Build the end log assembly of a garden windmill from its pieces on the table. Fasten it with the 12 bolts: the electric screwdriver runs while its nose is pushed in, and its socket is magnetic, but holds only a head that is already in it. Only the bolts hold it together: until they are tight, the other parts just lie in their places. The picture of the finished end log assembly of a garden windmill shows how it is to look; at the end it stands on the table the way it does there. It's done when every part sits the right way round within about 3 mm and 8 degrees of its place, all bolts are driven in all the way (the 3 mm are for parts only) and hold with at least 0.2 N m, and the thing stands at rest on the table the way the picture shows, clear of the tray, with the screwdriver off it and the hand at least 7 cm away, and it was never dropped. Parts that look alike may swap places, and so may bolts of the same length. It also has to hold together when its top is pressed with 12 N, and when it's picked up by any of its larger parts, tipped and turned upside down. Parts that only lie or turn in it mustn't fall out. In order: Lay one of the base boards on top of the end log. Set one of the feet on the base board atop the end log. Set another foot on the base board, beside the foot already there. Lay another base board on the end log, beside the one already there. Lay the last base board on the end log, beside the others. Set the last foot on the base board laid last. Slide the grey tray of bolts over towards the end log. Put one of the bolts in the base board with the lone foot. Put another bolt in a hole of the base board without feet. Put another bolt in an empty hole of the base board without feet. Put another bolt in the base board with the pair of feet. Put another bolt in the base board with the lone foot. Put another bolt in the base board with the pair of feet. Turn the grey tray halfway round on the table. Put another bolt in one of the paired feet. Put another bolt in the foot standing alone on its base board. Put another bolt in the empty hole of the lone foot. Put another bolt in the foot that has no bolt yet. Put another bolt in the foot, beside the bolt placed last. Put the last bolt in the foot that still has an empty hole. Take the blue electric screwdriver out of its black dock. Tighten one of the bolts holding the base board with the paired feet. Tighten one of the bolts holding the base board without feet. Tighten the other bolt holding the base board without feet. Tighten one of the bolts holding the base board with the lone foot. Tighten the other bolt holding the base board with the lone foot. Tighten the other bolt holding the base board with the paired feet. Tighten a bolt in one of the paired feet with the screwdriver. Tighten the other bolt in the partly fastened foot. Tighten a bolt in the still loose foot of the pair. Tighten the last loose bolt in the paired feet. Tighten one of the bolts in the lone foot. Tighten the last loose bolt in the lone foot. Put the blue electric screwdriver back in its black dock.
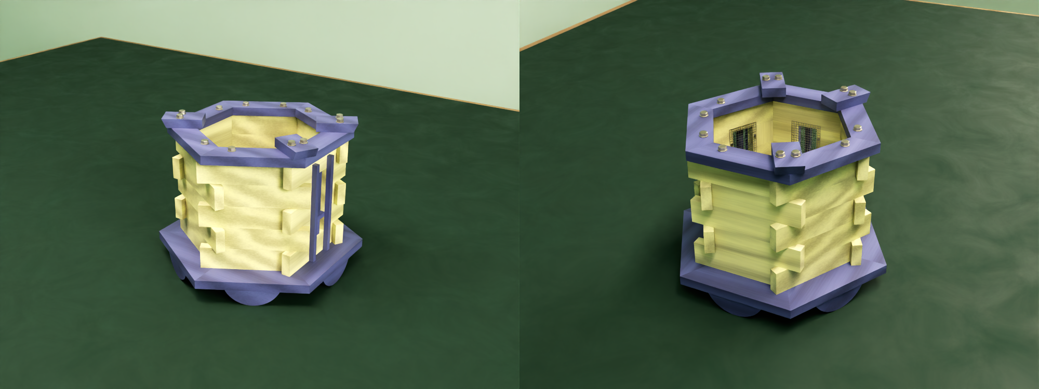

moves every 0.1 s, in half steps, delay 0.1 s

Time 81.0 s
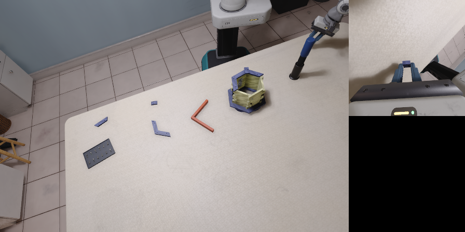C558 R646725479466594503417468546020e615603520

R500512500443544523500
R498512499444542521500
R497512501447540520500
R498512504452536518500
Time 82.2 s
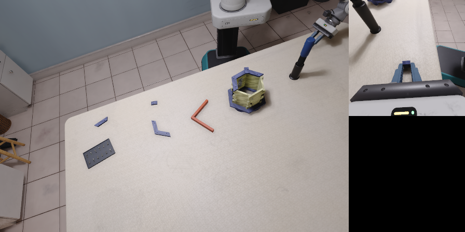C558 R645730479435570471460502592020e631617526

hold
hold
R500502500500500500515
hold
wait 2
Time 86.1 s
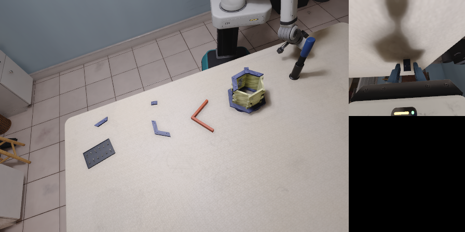C558 R642731478564572527461500592035e588603498

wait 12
R500502500
R502504501
R502506501
R501508503501498498500
R502506501
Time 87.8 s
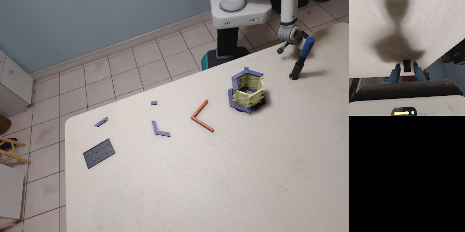C558 R642732478564572528460500592035e589604498

R500504500500500500500
hold
hold
R500498500500500500477
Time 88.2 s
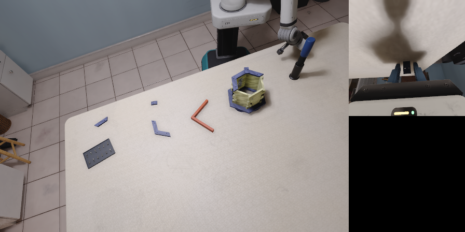C558 R642732478564572528460500592035e589605497

hold
hold
hold
hold
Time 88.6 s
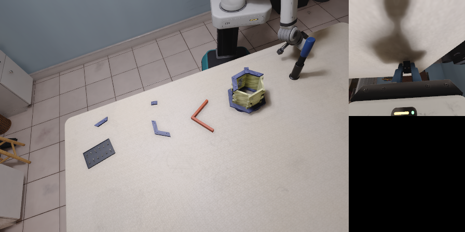C558 R642732478564572528460500592020e589605497

hold
R500500500500500500491
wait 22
R500498500
R500492500
R498484499
R495476497497498501500
R486464493490492502500
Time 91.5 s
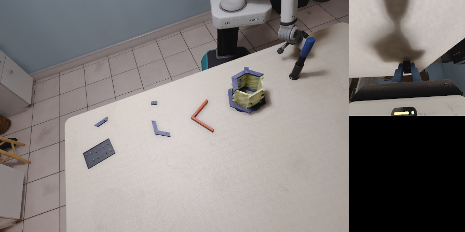C558 R642730478564572528460500592020e588602499

R476450485484486501500
R462440478477478502500
R449436472471472503500
R440430467465468502500
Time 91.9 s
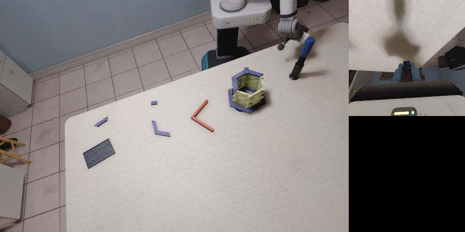C558 R636719474560576525449512585020e581593507

R436426463461466502500
R434426462460464504500
R434428462460464504500
R433432459458464503500
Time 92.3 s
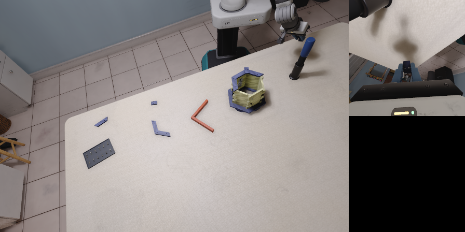C558 R623702466553583516429533563020e571583518

R431440455458462503500
R426456451460462504500
R423470449461464502500
R417486448459464501500
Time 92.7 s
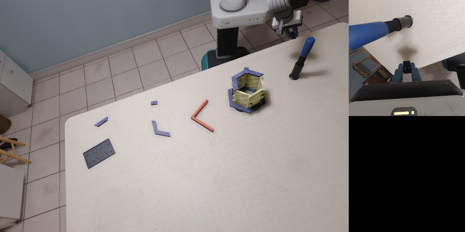C558 R608690457548587503416546529020e563578525

R413496446458464503500
R410506443458464503500
R407510441460464504500
R407508441458464503500
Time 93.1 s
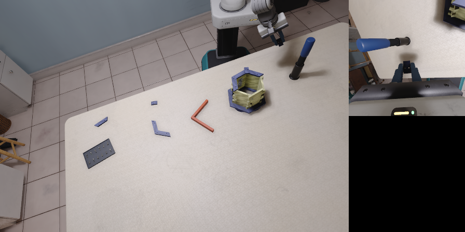C558 R590689446548587489413548490020e556579522

R408506443458464503500
R410506443458464503500
R411506441458464503500
R411506441458464503500
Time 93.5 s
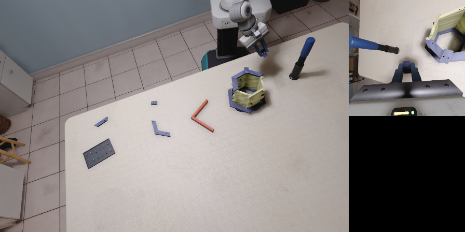C558 R570690435551583477419537454020e547583516

R412506443458464503500
R414506444460466504500
R418508449460468504500
R430510457465472502500
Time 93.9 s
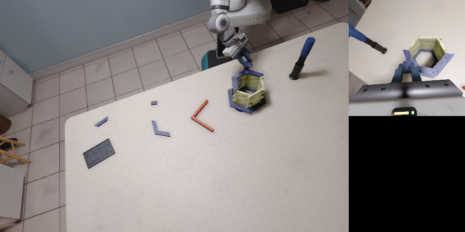C558 R551692423557575467435517426020e536590508

R444514464474476502500
R463516476483484502500
R478516486488492501500
R489512495
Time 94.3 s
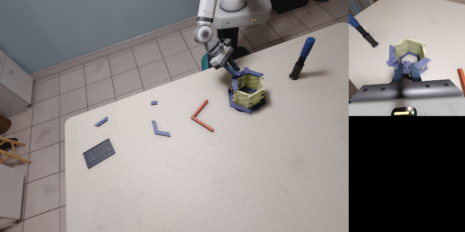C558 R540695417561570463447502415020e530596503

R496510498
R500504500500500500500
hold
R500500500
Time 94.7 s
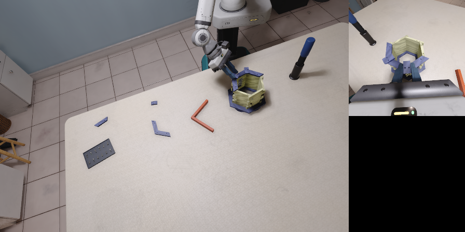C558 R539697417562569463447501415020e529597502

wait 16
R502500501
R502502501
R500504500502500501500
R500506500
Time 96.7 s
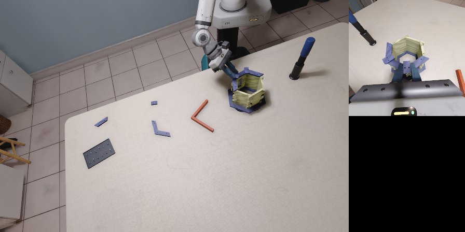C558 R539697417561570463447501415020e529597502

R500506500
R500506500
R500506500499500502500
R500504500
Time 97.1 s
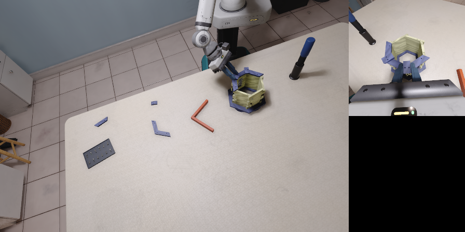C558 R539699417561570463447501415020e529598501

hold
R499502502
hold
hold
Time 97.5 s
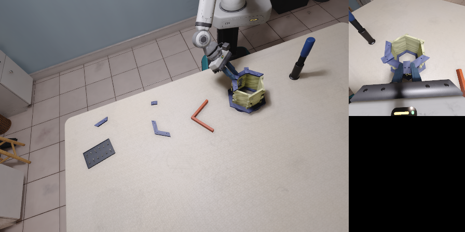C558 R539699417561570463447500415020e529598501

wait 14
R500502500502500501515
R500502500502500501511
hold
hold
hold
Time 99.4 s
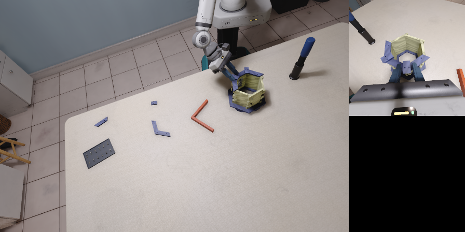C558 R539699417561570463447501415031e529598501

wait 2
R502496501
R502492501
R500486500
R500484500
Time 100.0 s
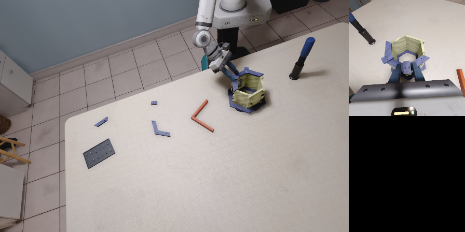C558 R540698417561570463447501415031e529597502

R500486500
R500488500
hold
hold
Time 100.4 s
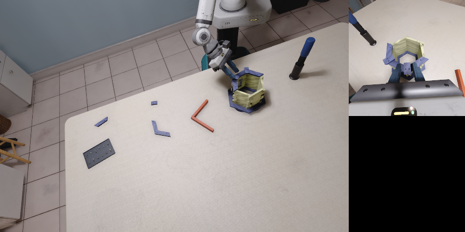C558 R540695417561570463447501415031e530596503

hold
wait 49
R499494502
R499486502
R502478501
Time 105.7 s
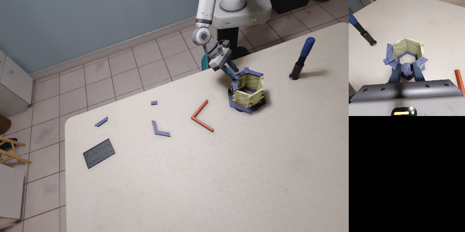C558 R539695417561570463447501415031e530595504

R503474499
R500474500
R500476500
R500482500
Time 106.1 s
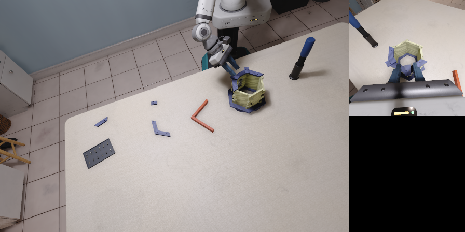C558 R540689417561570463447501415031e531593506

hold
hold
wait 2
B500500499
R496500500 B500500494
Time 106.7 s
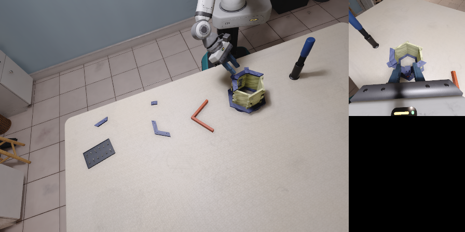C558 R540688417561570463447501415031e531593506

R483500502500502500500 B500500485
R463500506500506500500 B500500471
R444498509500510500500 B500500457
R434500511500512500500 B500499444
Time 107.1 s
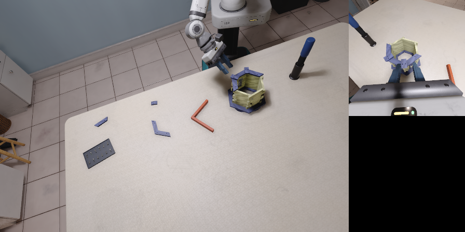C558 R526688419557570458440501420031e525593509

R432500514500512500500 B500498432
R432500519500512500500 B501497420
R435500521500510500500 B501496411
R445500523500508500500 B501495404
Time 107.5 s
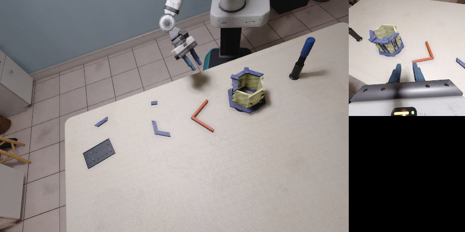C558 R487688431545570445422501437031e510594518

R454500524500508500500 B501493398
R460498525500508500500 B501491392
R467500521500506500500 B503488392
R477502513 B502487391
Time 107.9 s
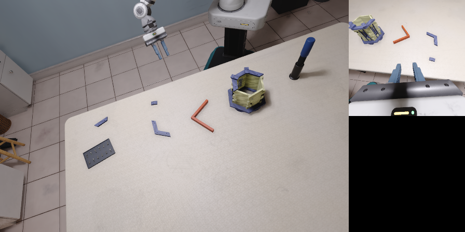C558 R448688457529570435408502461031e496594533

R489496512499502502500 B503485393
R497500501499500502500 B505480405
R505506487500496500500 B504480411
R517498480500494500500 B503479416
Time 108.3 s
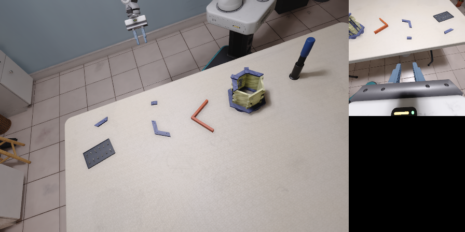C558 R421688487511570430401501485031e486595549

R517498475500494500500 B503476428
R514504464501492498500 B502474442
R525500456500490500500 B500474449
R526496459499490502500 B501471460
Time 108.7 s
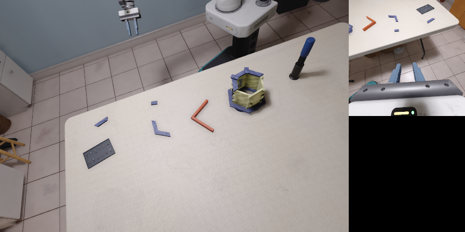C558 R410688504502570429400501498031e482595557

R518502456500490500500 B500470473
R524500449500490500500 B498470484
R527498447500490500500 B498469495
R523500456500490500500 B500469498
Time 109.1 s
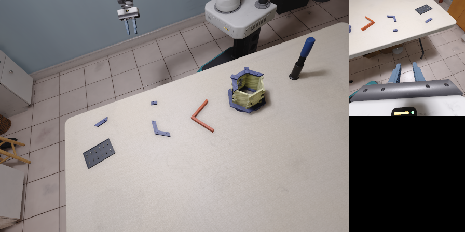C558 R410688501504570429400501496031e481595555

R516500470500492500500 B504468501
R512500477 B509468507
R510500476500496500500 B514468513
R511502474500494500500 B518469516
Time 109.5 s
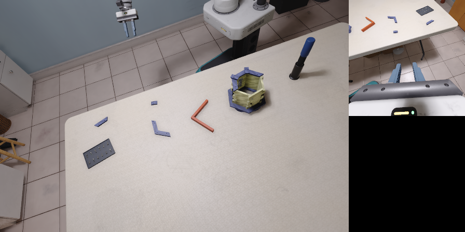C558 R407688496505570429400501494031e477594551

R511500479 B522469517
R508498488500498500500 B526469518
R504500493 B530470518
R501500494 B534470518
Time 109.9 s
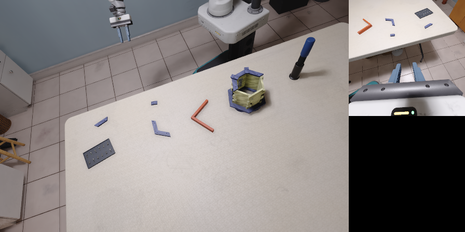C558 R398688487506570429400500492031e467594543

R500500496 B537471518
R502500496 B540471518
B543472518
R501500498 B545473518
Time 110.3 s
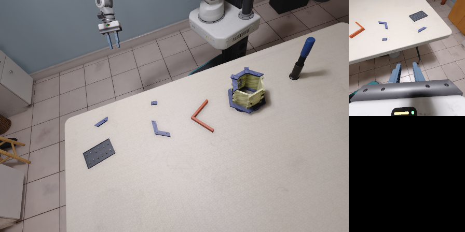C558 R383688476506570429400500492031e452594533

R501500498 B546473518
R504498497 B548474519
R504498497500498500500 B549475519
R500500496 B550475519
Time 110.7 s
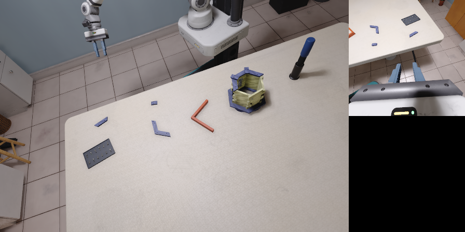C558 R365688463506570429400501492031e434594520

R501500498 B550476519
R501500498 B549477519
R504500497 B548478519
B547478519
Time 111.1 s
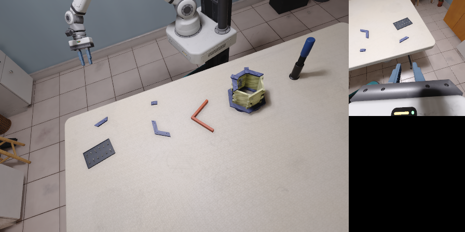C558 R347688451507570429400501491031e415594508

B545479518
R501498498 B543479518
R504498497 B540480519
R504498497 B537481519
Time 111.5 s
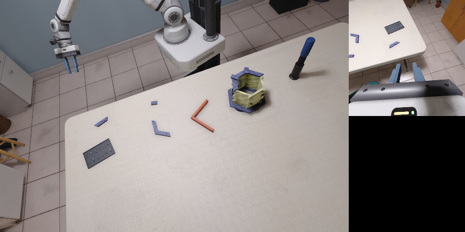C558 R331688439506570429400501492031e399594497

R504498497 B534481519
B530481519
R504500497 B526482519
B522482519
